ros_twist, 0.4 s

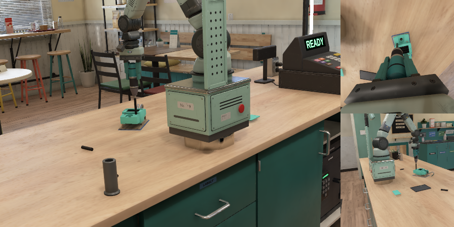R 381 28 227, 0 0 -100, 87 50 0, 36. Camera -1038 1251 552, 68 -69 -26, -72 -69 -5

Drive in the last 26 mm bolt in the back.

twist: {linear: {x: -0.001, y: -0.002, z: 0.027}, angular: {x: 0.00, y: 0.00, z: 0.00}}
gripper: {position: 0.000}
